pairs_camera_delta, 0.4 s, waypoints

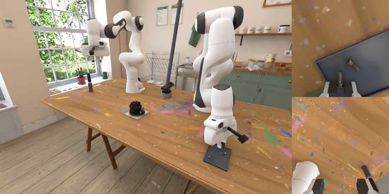R -376 -280 1078, 0 93 37, -100 0 -2, 47. L 363 227 672, 10 98 19, -86 19 -48, 11. Camera 1252, 0 -93 -37

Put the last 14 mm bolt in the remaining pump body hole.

R: position x=+0 y=+0 z=+0 | L: position x=-3 y=+11 z=+6 rotation rx=+0.1 ry=-4.2 rz=-2.2 grip=-11
